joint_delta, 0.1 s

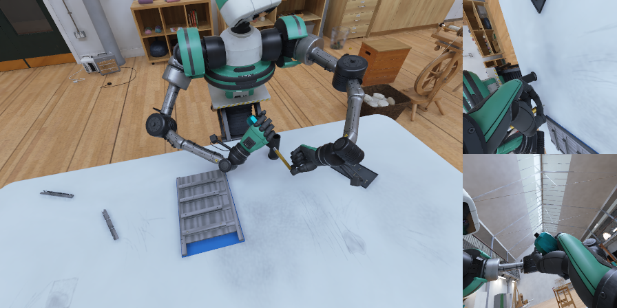R joints 41 36 -57 96 6 66 104, 377 16 251, -56 80 21, 55 16 82, 0, tips 36 65 102, 20 36 71, 6 34 71, -9 29 68, -20 28 67. L joints 95 23 -99 58 -48 98 -20, 514 51 106, -14 -77 -62, 81 -45 38, 0, tips 18 -40 106, 19 -53 108, 7 -45 63, -10 -43 56, -22 -42 51. Torso joints 210. Base. Camera 956 -221 694, -70 12 -71, 21 98 -5

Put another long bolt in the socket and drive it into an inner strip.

R503500500500498501501500t497509495i502509483m500510483r499511483l499511480 L508565506604487412553501t500495497i501506496m500500500r500500500l500500500 B500500500
